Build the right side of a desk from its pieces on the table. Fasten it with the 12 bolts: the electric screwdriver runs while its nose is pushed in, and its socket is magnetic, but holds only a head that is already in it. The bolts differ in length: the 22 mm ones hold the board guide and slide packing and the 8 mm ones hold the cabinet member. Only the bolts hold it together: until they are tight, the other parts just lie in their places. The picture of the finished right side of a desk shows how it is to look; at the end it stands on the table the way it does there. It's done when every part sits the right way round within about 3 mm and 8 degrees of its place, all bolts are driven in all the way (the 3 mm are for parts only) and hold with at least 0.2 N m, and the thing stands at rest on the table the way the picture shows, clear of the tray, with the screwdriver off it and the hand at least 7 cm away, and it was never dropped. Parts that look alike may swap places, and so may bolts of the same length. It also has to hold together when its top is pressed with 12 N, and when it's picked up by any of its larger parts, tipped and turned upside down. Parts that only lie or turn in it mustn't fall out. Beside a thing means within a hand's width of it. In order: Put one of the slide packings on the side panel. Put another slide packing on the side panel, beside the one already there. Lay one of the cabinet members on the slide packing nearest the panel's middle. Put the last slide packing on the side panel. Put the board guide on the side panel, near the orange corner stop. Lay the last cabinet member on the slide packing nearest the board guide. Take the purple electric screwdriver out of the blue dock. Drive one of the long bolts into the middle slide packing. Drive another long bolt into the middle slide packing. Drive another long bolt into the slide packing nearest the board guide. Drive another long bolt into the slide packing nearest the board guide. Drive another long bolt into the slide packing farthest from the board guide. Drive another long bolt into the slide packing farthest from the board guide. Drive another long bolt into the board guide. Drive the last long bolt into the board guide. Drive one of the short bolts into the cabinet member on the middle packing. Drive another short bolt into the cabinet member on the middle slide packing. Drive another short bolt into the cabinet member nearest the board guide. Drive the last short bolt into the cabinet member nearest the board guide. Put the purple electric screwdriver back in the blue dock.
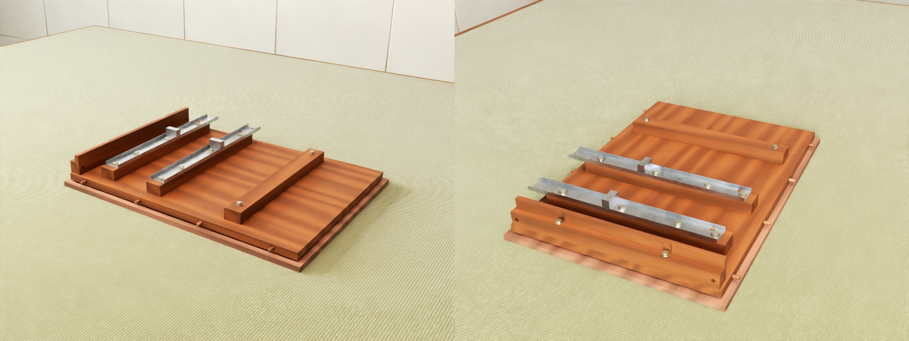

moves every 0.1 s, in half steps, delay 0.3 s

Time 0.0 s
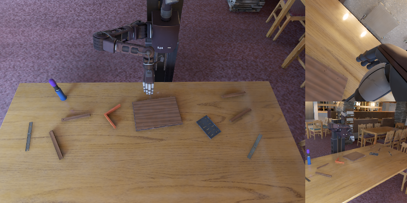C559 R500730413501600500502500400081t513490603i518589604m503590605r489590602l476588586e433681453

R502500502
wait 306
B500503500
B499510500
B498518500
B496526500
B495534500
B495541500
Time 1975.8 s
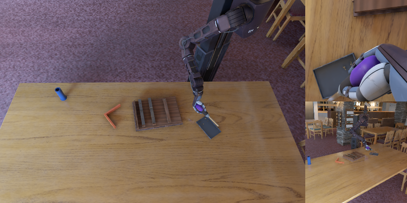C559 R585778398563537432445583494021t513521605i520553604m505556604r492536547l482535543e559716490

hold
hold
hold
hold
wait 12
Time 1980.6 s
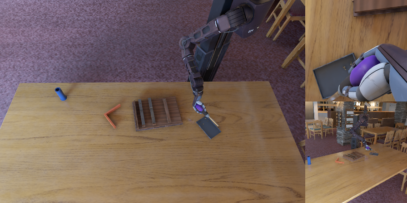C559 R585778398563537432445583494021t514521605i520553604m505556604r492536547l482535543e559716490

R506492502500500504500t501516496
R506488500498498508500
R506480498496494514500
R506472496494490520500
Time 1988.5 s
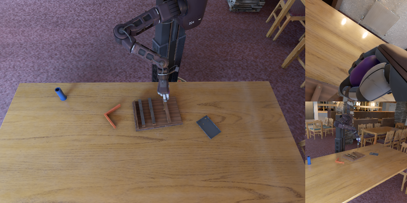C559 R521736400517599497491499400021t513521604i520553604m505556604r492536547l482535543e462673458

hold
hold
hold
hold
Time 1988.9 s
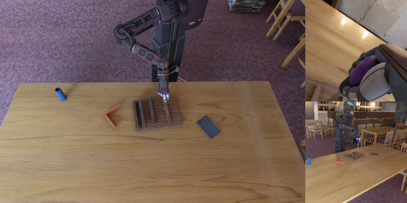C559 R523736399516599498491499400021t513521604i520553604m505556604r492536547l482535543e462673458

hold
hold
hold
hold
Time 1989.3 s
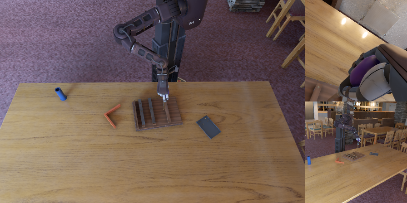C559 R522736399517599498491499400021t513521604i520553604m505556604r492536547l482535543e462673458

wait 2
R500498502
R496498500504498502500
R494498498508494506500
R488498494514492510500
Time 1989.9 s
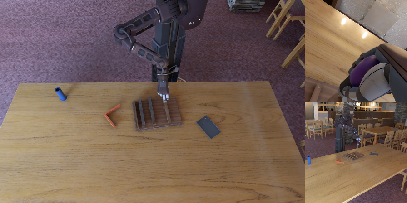C559 R522736399517599497491499400021t513521604i520553604m505556604r492536547l482535543e461673458

R482498490520488514500
R474498486526484516500
R468498486528480516500
R464500485530478514500
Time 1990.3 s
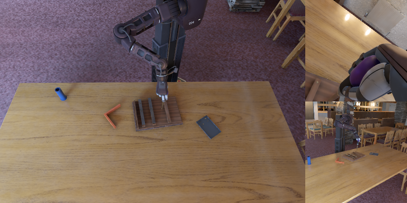C559 R519736398511599507496507400021t513521604i520553604m505556604r492536547l482535543e462671457

R460500485530476510500
R458498483528476504500
R458498485524474500500
R454498485522472494500
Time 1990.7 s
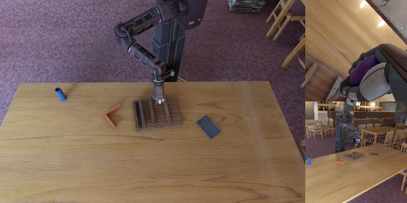C559 R510737396499595530511530405021t514521604i520553604m505556604r492536547l482535543e464667453

R450498485518470490500t499516495
R446498483514470484500i498494498
R444500485506470480500
R442498485498472476500t500516496
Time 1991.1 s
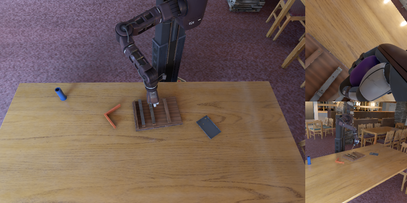C559 R502737393497591542527541413021t513521604i520553604m505557604r492536547l482535543e466665451

R444498487488474476500
R446498489482476478500t501516496
R450498493476480480500
R454496493472482484500
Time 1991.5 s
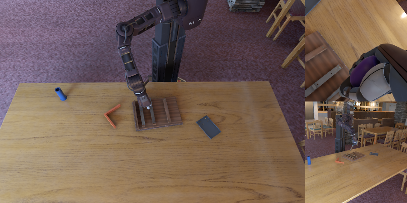C559 R490737389503591540551533421021t512521604i519553604m505556604r492536547l482535543e465666451

R456500495468486486500
R462508495468490490500
R466518495472492492500
R476526496480494494500
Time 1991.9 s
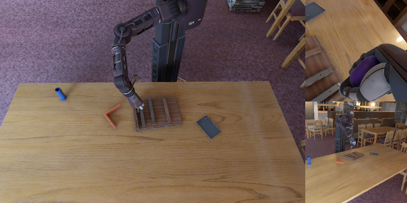C559 R480738387510597523563512423021t512521604i519553604m505556604r492536547l482535543e462672457

R486530500486496496500
R496526502e506514496
R500518502
R502508502
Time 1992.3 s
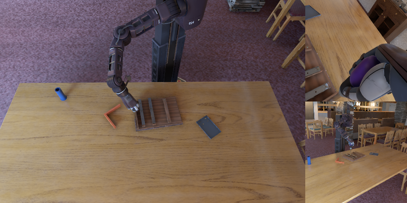C559 R476742386513598511565500424021t512521605i519553604m505556604r492536547l482535543e461678460

hold
hold
hold
hold
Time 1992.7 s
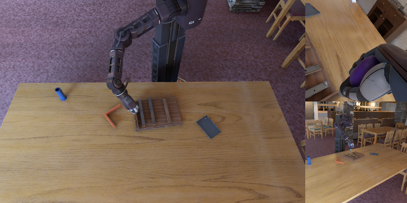C559 R476746385513599510566499425021t512521605i519553604m505556604r492536547l482535543e462679459

hold
hold
Rt502517495
hold
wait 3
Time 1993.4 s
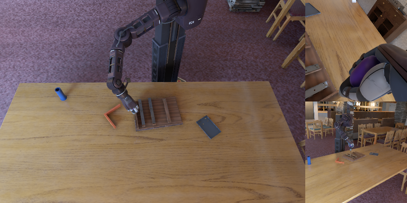C559 R476746385513599510566499425021t513521604i519553604m505556604r492536547l482535543e462679459

hold
hold
hold
Ri500495498
Rt500517495
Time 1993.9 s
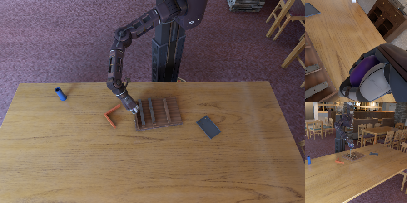C559 R476746386513599510566499425021t513521604i519553604m505556604r492536547l482535543e462679459

hold
Rt500516496
hold
Ri499495499
hold
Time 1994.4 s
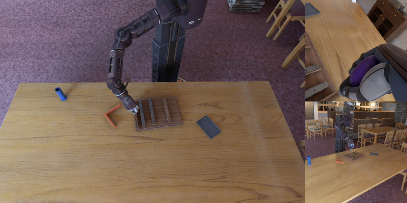C559 R476746386513599510566499424021t513521605i520553604m505556604r492536547l482535543e462679459

hold
hold
hold
hold
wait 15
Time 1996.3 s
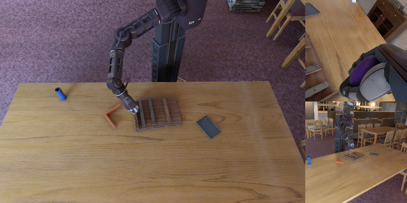C559 R476746386513599510566499424021t513521605i520553604m505556604r492536547l482535543e462679459

hold
hold
hold
hold
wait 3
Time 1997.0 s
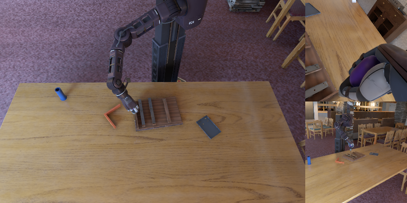C559 R476746386513599510566499424021t513521605i520553604m505556604r492536547l482535543e462679459

hold
hold
hold
Rt501517495
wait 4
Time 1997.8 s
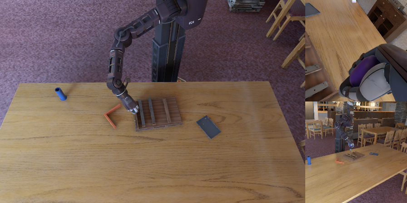C559 R476746386513599510566499425021t513521605i520553604m505556604r492536547l482535543e462679459

hold
hold
hold
hold
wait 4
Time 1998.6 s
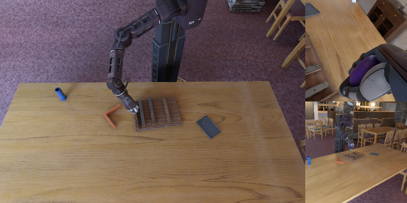C559 R476746386513599510566499424021t513521605i520553604m505556604r492536547l482535543e462679459

hold
hold
hold
hold
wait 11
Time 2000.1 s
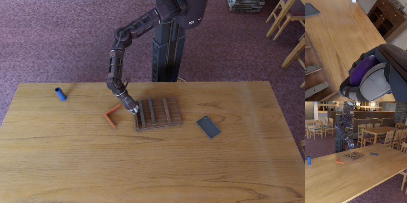C559 R476746386513599510566499424021t513521605i520553604m505556604r492536547l482535543e462679459

hold
hold
hold
hold
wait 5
